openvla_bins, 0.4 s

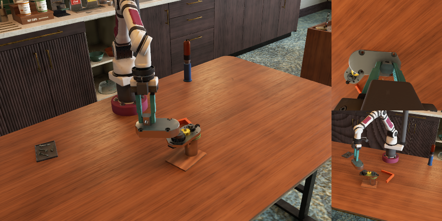R -60 28 1053, 5 92 40, -99 -1 13, 30. Camera 737, -5 -87 -49

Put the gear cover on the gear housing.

162 114 130 118 53 83 0
